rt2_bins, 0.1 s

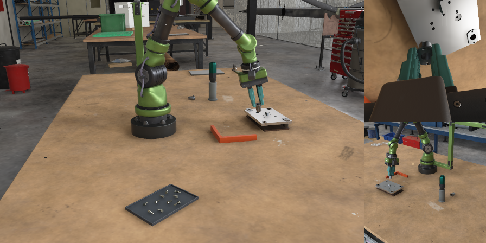R 387 -37 858, 23 1 -97, 96 -14 23, 19. Camera -70 -1216 1199, 14 94 -32, 99 -15 -2

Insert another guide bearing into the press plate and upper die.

0 130 121 125 126 126 137 255
